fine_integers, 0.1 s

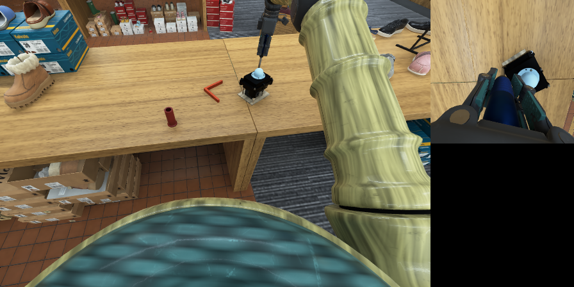R 1039 -184 214, 2 2 -100, -99 14 -2, 31. Base. Camera 122 4 657, 59 3 -81, 6 -100 0
103853,-18374,21357,-20430,23466,-47,3128,0,0,0

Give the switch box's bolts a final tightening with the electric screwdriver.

103878,-18293,20782,-20445,23535,11,0,-18,0,-2
